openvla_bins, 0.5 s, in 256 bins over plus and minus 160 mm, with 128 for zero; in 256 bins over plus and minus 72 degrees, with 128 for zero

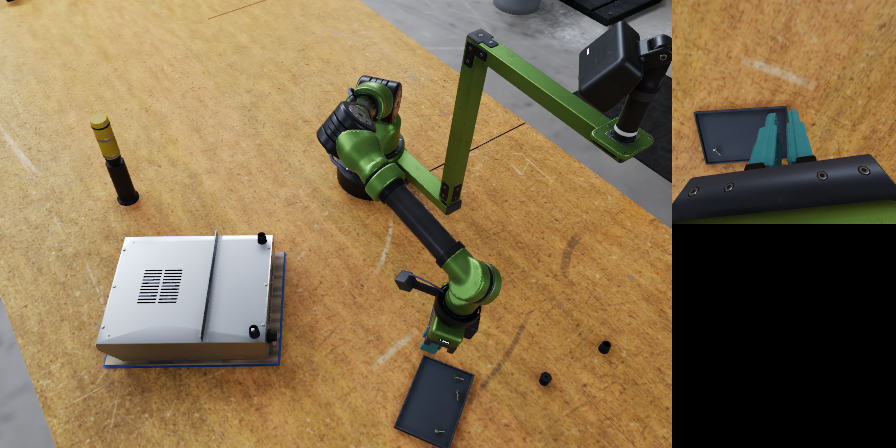R 163 201 1050, -16 54 82, 30 -77 57, 13. Camera 997, -1 -66 -75

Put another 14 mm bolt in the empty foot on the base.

169 154 118 117 134 113 35
